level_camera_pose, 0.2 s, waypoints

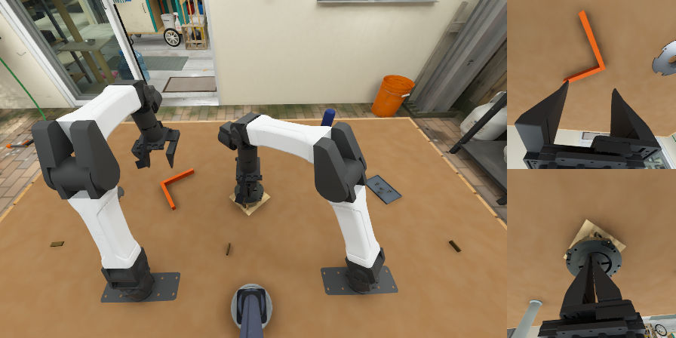R -16 574 394, 1 100 5, -100 1 1, 3. L -314 514 470, -1 100 8, -100 -1 3, 75. Camera 1403, 0 75 66, 100 0 0
R496643348501600505400501501003 L421629367499600508400499503075

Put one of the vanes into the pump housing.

R496643349501600505400500501018 L422629367
